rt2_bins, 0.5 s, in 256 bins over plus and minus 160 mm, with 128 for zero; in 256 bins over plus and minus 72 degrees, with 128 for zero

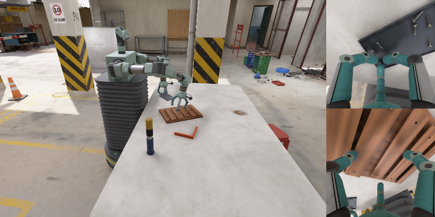R 530 -164 51, -19 -10 -98, -88 -43 22, 110, tips 0 -63 146, 54 31 147, -54 31 147. L 357 163 17, 0 0 -100, 72 -69 0, 12, tips 0 14 133, 12 -7 133, -12 -7 133. Base. Camera 585 -1430 702, -13 88 -47, 99 14 0

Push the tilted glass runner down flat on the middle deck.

0 128 129 123 128 128 128 58 128 128 128 128 128 128 128 128 128 128 128 128 128 128 128 233 128 128 128 128 128 128 128 128 128 128 128 128
